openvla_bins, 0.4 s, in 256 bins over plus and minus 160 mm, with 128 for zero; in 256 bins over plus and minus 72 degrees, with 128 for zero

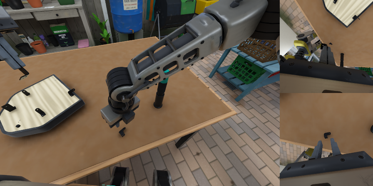R -71 104 406, -15 59 79, 72 -49 50, 28. L -328 -78 288, 31 80 51, 33 -60 73, 1. Base. Head 4 50. Camera 489, 0 -64 -77

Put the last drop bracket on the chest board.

125 157 143 122 139 122 64 70 151 148 123 74 114 0 128 128 128 128 128
